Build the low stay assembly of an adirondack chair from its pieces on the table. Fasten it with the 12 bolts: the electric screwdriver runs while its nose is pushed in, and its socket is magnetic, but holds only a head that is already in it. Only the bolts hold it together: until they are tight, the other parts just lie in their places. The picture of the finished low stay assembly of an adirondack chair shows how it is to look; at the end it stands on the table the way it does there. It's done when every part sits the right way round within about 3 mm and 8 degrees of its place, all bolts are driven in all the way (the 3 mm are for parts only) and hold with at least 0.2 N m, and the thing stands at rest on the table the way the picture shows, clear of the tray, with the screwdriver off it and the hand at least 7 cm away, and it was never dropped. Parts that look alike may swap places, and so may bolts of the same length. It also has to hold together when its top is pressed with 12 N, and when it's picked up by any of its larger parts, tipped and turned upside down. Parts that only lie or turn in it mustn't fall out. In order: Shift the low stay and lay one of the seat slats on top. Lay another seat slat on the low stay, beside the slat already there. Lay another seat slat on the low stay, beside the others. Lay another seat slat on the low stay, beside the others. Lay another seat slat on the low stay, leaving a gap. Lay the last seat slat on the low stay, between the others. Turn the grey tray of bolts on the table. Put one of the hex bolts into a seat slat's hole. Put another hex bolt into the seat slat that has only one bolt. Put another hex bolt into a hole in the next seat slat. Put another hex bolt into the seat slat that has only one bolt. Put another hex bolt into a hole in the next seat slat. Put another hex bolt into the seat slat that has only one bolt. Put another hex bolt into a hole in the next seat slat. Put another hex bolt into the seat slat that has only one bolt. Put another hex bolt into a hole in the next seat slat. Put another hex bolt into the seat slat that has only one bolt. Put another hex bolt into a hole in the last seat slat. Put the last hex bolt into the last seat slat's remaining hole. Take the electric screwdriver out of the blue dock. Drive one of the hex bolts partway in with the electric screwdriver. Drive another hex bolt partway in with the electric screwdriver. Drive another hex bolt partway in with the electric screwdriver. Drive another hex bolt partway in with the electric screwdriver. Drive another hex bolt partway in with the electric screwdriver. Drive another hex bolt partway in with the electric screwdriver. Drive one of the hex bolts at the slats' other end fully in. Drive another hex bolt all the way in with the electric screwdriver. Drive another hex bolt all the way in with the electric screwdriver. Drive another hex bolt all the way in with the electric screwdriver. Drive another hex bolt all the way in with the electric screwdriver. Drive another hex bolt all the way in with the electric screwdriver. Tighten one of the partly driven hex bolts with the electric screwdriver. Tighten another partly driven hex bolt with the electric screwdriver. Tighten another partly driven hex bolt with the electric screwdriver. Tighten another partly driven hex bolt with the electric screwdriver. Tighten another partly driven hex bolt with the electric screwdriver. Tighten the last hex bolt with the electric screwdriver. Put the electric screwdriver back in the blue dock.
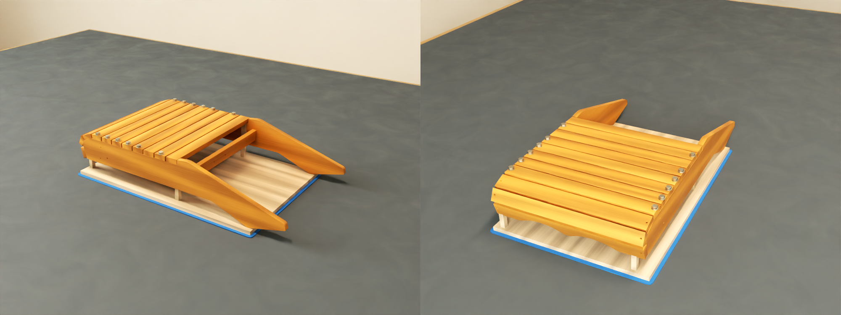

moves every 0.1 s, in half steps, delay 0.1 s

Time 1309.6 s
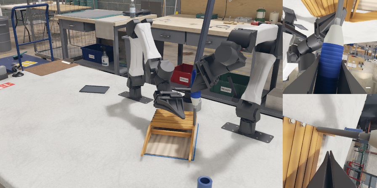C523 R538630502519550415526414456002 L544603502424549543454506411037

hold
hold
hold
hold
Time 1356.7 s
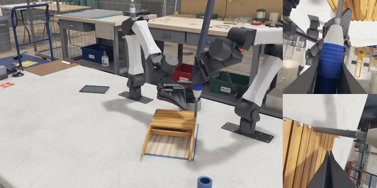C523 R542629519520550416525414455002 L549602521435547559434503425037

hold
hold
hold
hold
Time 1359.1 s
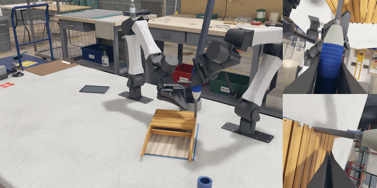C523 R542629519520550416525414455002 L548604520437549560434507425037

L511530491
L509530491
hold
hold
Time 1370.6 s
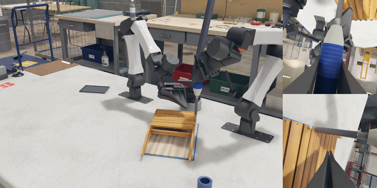C523 R543629523520550416525414455002 L550602524439547564429504429037

hold
hold
hold
hold
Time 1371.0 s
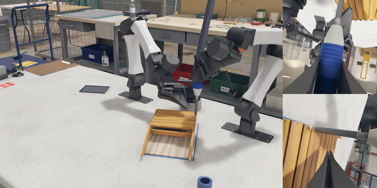C523 R543629523520550416525414455002 L550602524439547564429504429037

hold
hold
hold
hold
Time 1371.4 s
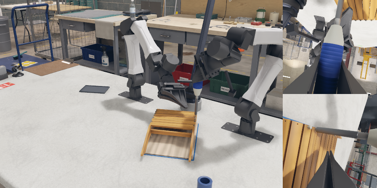C523 R543629523520550416525414455002 L550602524439547564429504429037

hold
hold
hold
hold
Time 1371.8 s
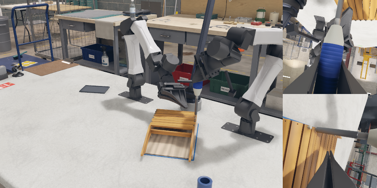C523 R543629523520550416525414455002 L550602524439547564429504429037

hold
hold
hold
L492480501
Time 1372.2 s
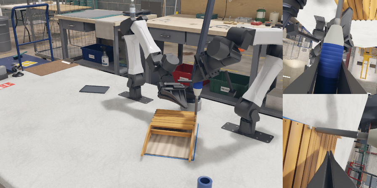C523 R543629523520550416525414455002 L550602524439547564429504429037

L492486501501502506500
L494490501500502504500
L494490501502500502500
L496492498504498502500
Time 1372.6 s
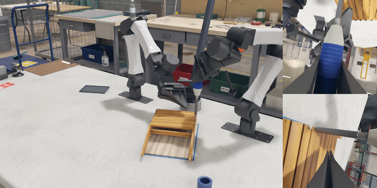C523 R543629523520550416525414455002 L550602524439547564429504429037

hold
L496492496504496500500
L496492496
L498494496504496498500
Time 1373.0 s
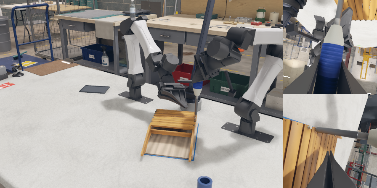C523 R543629523520550416525414455002 L550602524439547564430505429037

L498496496
L500496496504496498500
L500496496
hold
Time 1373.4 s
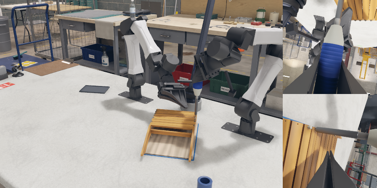C523 R543629523520550416525414455002 L550602524438547564430505429037

L498494498502500502500
L496492500500502504500
L496492502
hold
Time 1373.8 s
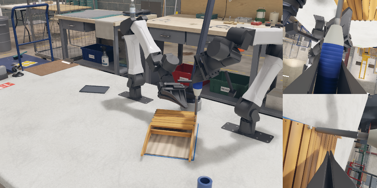C523 R543629523520550416525414455002 L550602524438547563430505428037

hold
hold
L496492500
hold
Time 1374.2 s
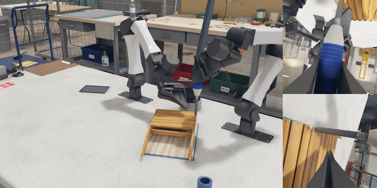C523 R543629523520550416525414455002 L550602524438546564430505429037

hold
hold
hold
hold
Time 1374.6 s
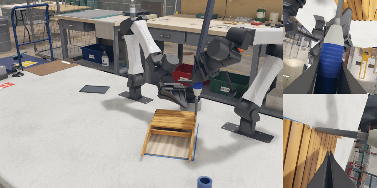C523 R543629523520550416525414455002 L550602524438546564430505429037

hold
hold
hold
hold
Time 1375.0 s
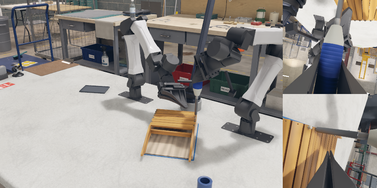C523 R543629523520550416525414455002 L550602524438546564430505429037

hold
hold
hold
hold
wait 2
